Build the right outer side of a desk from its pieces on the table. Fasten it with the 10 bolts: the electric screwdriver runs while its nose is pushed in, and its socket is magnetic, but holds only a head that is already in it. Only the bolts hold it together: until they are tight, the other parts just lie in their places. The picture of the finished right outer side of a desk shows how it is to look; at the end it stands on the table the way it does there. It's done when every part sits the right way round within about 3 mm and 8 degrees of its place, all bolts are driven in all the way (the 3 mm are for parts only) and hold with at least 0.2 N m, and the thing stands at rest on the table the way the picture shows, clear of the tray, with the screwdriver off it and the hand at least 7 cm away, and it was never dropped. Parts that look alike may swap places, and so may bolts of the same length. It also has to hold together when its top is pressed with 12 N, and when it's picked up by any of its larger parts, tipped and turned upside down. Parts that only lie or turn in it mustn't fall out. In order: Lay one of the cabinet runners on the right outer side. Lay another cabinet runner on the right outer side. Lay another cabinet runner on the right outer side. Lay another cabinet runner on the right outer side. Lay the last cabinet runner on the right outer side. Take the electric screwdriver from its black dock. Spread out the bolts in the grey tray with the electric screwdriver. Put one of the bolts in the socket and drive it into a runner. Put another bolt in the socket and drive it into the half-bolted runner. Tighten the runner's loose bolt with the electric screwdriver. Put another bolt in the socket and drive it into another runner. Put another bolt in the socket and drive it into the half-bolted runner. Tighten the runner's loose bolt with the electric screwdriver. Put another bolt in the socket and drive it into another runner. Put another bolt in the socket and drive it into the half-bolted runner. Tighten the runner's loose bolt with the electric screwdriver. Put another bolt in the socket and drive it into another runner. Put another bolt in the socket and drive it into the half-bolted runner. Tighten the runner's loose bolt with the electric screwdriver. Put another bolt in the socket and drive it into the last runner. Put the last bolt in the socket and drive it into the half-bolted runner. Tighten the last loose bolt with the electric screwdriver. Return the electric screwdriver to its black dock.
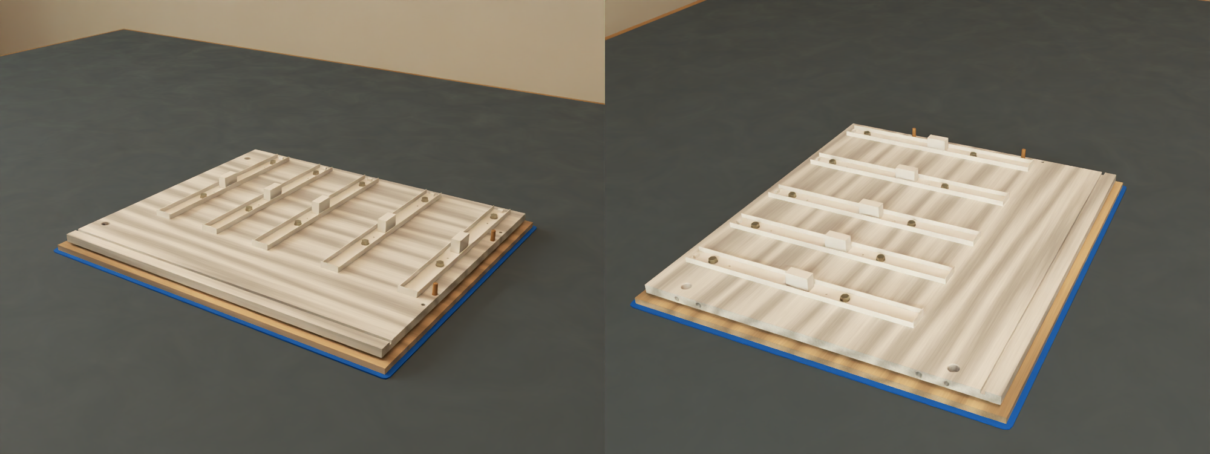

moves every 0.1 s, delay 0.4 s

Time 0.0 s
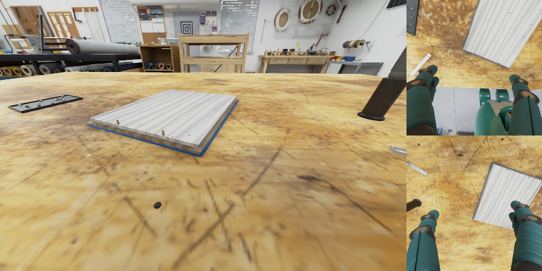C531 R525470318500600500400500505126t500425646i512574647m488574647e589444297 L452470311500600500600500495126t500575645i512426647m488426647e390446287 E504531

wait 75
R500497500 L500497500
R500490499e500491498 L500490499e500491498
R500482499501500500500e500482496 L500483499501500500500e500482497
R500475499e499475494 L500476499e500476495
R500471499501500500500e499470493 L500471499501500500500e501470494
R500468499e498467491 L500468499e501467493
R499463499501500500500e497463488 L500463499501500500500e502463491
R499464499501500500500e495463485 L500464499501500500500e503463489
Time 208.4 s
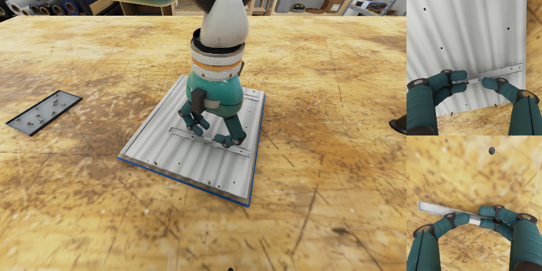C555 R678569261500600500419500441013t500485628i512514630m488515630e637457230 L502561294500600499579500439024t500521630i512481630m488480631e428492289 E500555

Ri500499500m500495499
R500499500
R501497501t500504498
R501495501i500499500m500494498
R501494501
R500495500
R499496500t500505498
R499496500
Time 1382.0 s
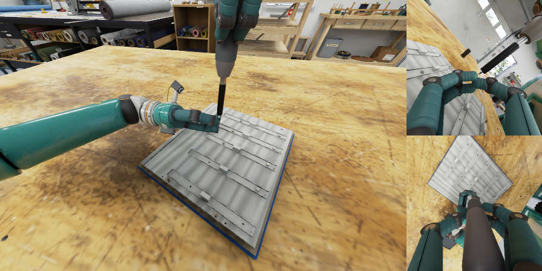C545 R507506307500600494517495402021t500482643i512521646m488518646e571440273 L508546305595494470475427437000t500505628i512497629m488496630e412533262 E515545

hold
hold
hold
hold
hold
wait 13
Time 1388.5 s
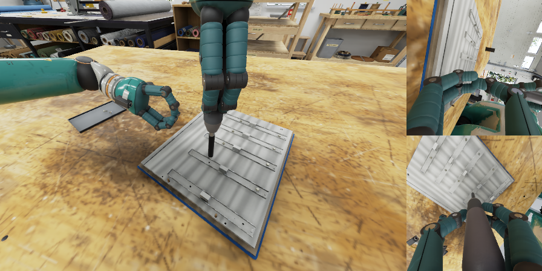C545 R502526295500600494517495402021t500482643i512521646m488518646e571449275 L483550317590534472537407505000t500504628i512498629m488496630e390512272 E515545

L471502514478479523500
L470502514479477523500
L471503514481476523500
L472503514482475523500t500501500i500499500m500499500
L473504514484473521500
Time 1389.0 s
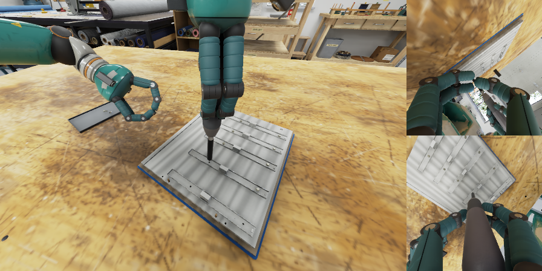C545 R502528295500600494517494402021t500482643i512521646m488518646e571450275 L467553324577559476561444556001t500510629i512492630m488492631e383496278 E515545

L473504514485472521500
L473505514487471521500
L474505515488470520500i500499500
L473504515490469520500
L471503514492468519500
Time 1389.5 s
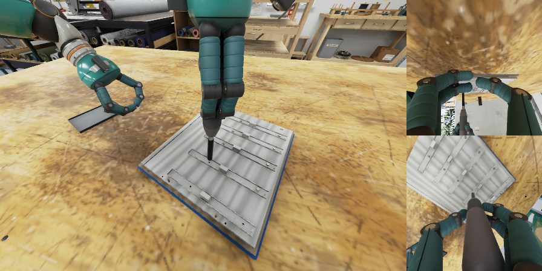C545 R502528295500600494517494402021t500482643i512521646m488518646e571450275 L451555332557580482539492592004t500511629i512490631m488490631e381484281 E515545

L471502514494467518500
L471503514495466518500t500501500m500499500
L471503514497466518500
L472504513499467517500
L475506511501469514500e505494505
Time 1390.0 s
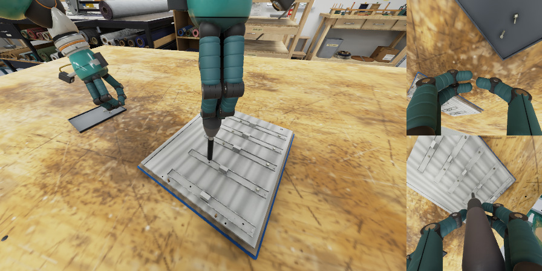C545 R502528295500600494517494402021t500482643i512521646m488518646e571450275 L435557340533594490482517597005t500511629i512489631m488490631e382476284 E515545

R500499499 L481508509502474511500
L488509506502483508500
L494511502501492504500
L498511501
L499510500
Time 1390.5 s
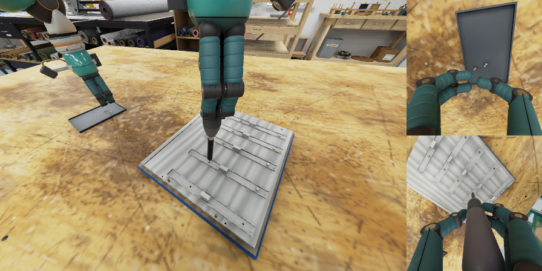C545 R502528295500600494517494402021t500482643i512521646m488518646e571450275 L420560347507600498426507567006t500512629i512489631m488489631e384473287 E515545

L500507500500500500500
R500499500
hold
L500500500
hold
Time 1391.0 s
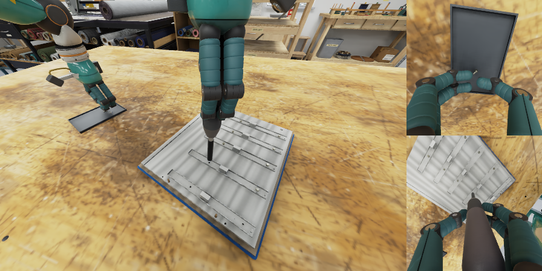C545 R502528295500600494517494402021t500482643i512521646m488518646e571450275 L416565349500600500416500554007t500512629i512489631m488489631e386475288 E515545

hold
hold
hold
hold
hold
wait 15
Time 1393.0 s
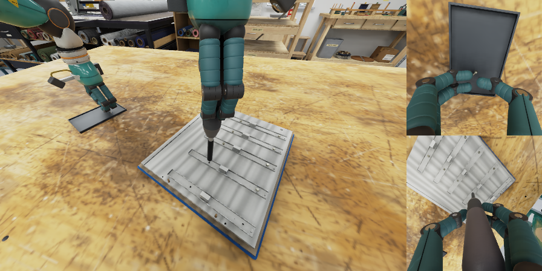C545 R502528295500600494517494402021t500482643i512521646m488518646e571450275 L416566349500600500416500554007t500512629i512489631m488489631e386475288 E515545

hold
hold
hold
hold
hold
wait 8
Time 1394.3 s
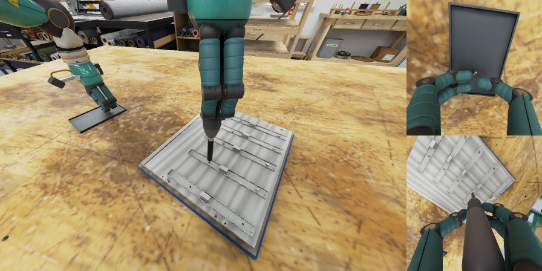C545 R502528295500600494517494402021t500482643i512521646m488518646e571450275 L416566349500600500416500554007t500512629i512489631m488489631e386475288 E515545

hold
hold
hold
hold
hold
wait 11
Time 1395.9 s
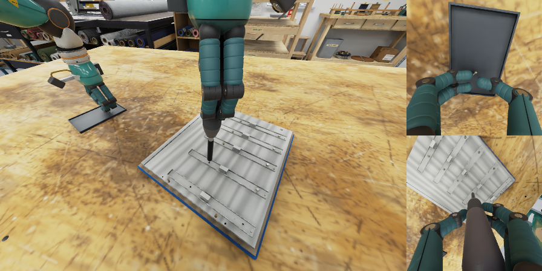C545 R502528295500600494517494402021t500482643i512521646m488518646e571450275 L416566349500600500416500554007t500512629i512489631m488489631e386475288 E515545

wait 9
R500500500
R499501500i500477491
R499502500
R500502499
hold
R500501499
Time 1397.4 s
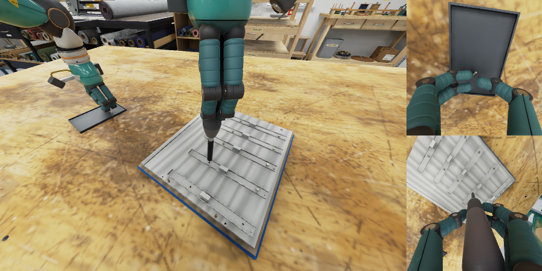C545 R502528295500600494517494402021t500482643i512521646m488518646e571450275 L416566349500600500416500554007t500512629i512489631m488489631e386475288 E515545

hold
R500500500
hold
R499500500
hold
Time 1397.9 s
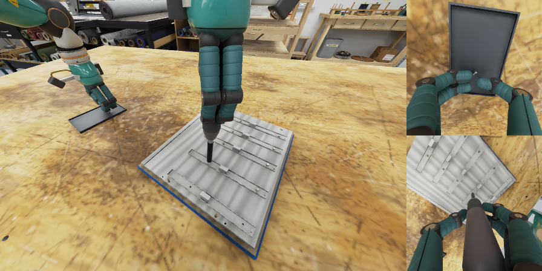C545 R502530295500600494517495402021t500482643i512521646m488518646e570451275 L416566349500600500416500554007t500512629i512489631m488489631e386475288 E515545

hold
R501499499
hold
R501500500
hold
hold
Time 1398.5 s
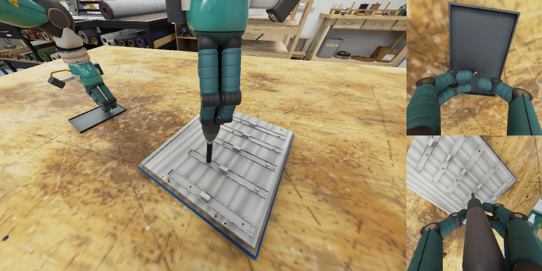C545 R502530295500600494517494402021t500482643i512521646m488518646e570451275 L416566349500600500416500554007t500512629i512489631m488489631e386475288 E515545

R499499500
hold
hold
hold
hold
hold
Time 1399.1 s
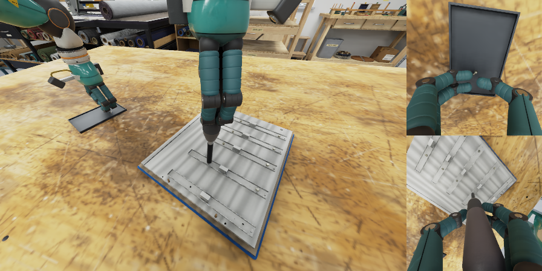C545 R502530294500600494517494402021t500482643i512521646m488518646e570452275 L416566349500600500416500554007t500512629i512489631m488489631e386475288 E515545

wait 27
R501499501
R501500501
hold
R500501501
hold
R500500499
R500500498
R500501499
hold
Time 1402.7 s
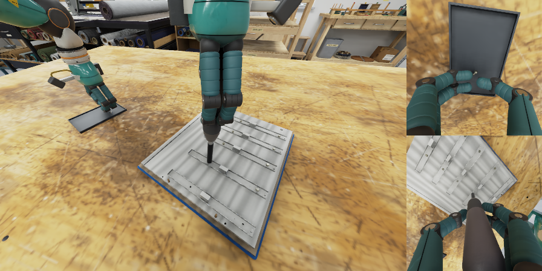C545 R502531295500600494517494402021t500482643i512521646m488518646e570452275 L416566349500600500416500554007t500512629i512489631m488489631e386475288 E515545

Ri500477490
hold
hold
hold
hold
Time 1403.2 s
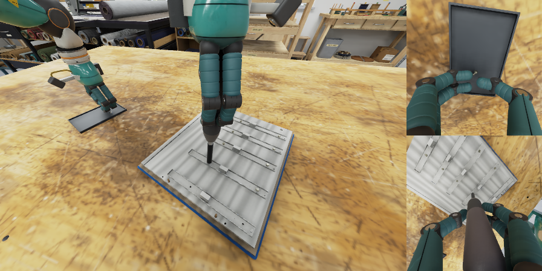C545 R502531295500600494517495402021t500482643i512521646m488518646e570452275 L416566349500600500416500554007t500512629i512489631m488489631e386475288 E515545

hold
hold
hold
L500500500
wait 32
R500501500
R500503500
R500504499
R500505499
hold
R499504500
hold
R501503500
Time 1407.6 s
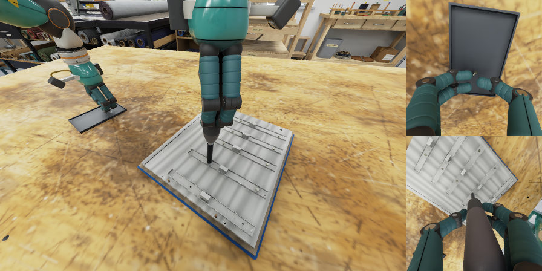C545 R502531295499600494517495402020t500482643i512521645m488518646e570452275 L416566349500600500416500554007t500512629i512489631m488489631e386475288 E515545

hold
R501503500
hold
hold
R501503500
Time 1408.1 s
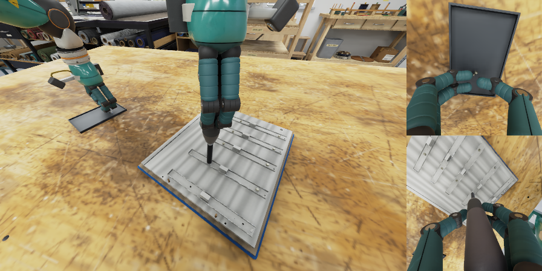C545 R502532295500600494517495402020t500482643i512521645m488518646e570453275 L416566349500600500416500554007t500512629i512489631m488489631e386476288 E515545

hold
hold
hold
hold
hold
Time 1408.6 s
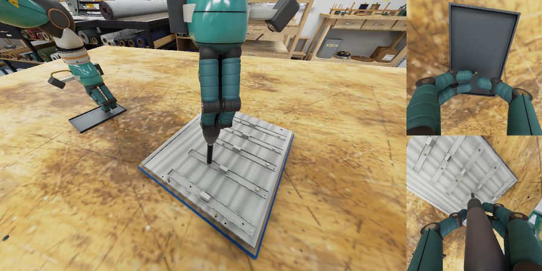C545 R502532295499600494517495402020t500482643i512521645m488518646e570453275 L416566349500600500416500554007t500512629i512489631m488489631e386475288 E515545

hold
R500503501
hold
R500503500
R501503500
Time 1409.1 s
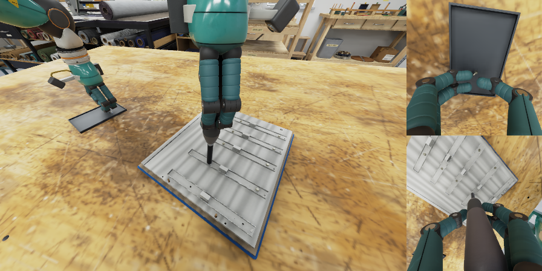C545 R502532295499600494517495402020t500482643i512521645m488518646e570453275 L416566349500600500416500554007t500512629i512489631m488489631e386475288 E515545

hold
hold
R501503500
hold
Rm500485494
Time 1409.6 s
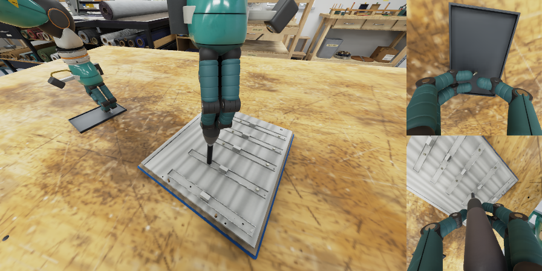C545 R502532295499600494517494402020t500482643i512521645m488518646e570453275 L416566349500600500416500554007t500512629i512489631m488489631e386475288 E515545

R501503500
R502503500
hold
R502503500
hold
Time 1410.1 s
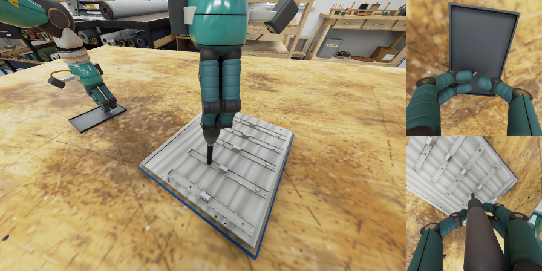C545 R502532295499600494517495402021t500482643i512521645m488518646e570453275 L416566349500600500416500554007t500512629i512489631m488489631e386475288 E515545

hold
hold
hold
hold
hold
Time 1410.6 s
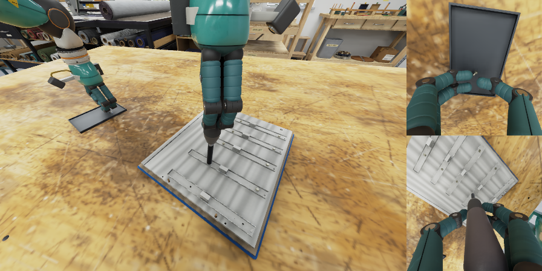C545 R503532295499600494517495402021t500482643i512521645m488518645e571453275 L416566349500600500416500554007t500512629i512489631m488489631e386475288 E515545

hold
hold
hold
hold
R501502499
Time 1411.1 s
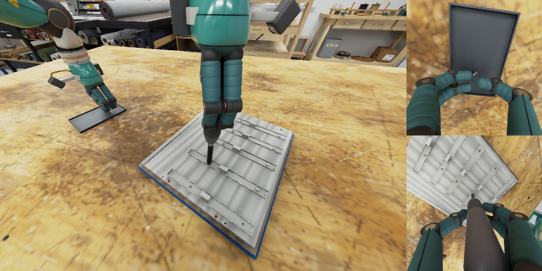C545 R503532295499600494517495402021t500482643i512521645m488518645e571453275 L416566349500600500416500554007t500512629i512489631m488489631e386475288 E515545

R500501499
R499499500
R499499501
hold
R500500500
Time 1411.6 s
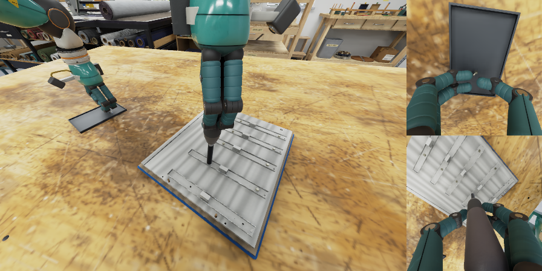C545 R503532295499600494517495402021t500482643i512521645m488518645e571453275 L416566349500600500416500554007t500512629i512489631m488489631e386475288 E515545

hold
hold
hold
hold
hold
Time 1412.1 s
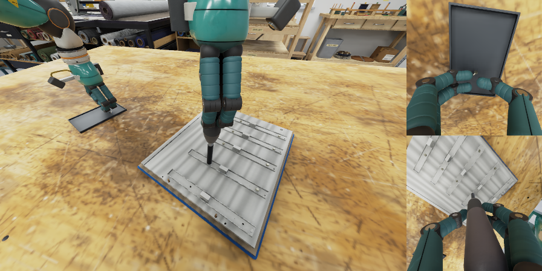C545 R502532295500600494517494402021t500482643i512521645m488518645e570453275 L416566349500600500416500554007t500512629i512489631m488489631e386475288 E515545

hold
hold
hold
hold
hold
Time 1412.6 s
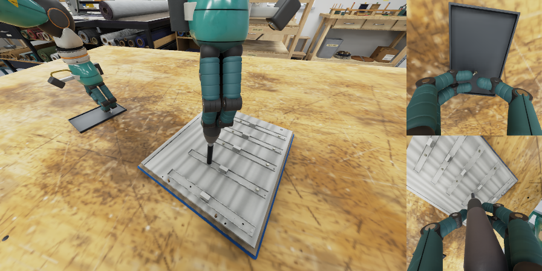C545 R502532295500600494517495402021t500482643i512521645m488518645e570453275 L416566349500600500416500554007t500512629i512489631m488489631e386475288 E515545

hold
hold
hold
hold
hold
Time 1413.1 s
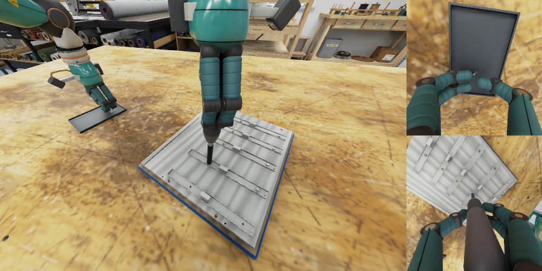C545 R502532295500600494517495402021t500482643i512521645m488518645e570453275 L416566349500600500416500554007t500512629i512489631m488489631e386475288 E515545

hold
hold
hold
hold
hold
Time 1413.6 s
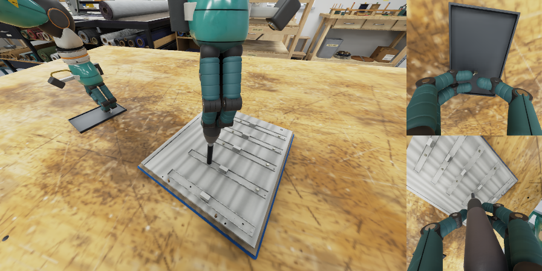C545 R502532295500600494517495402021t500482643i512521645m488518645e570453275 L416566349500600500416500554007t500512629i512489631m488489631e386475288 E515545

hold
hold
hold
hold
hold
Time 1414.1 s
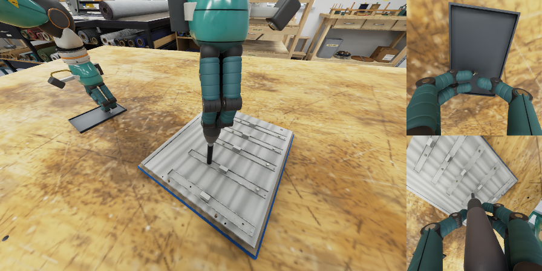C545 R502532295500600494517495402021t500482643i512521645m488518645e570453275 L416566349500600500416500554007t500512629i512489631m488489631e386475288 E515545

hold
hold
hold
hold
Ri500476490
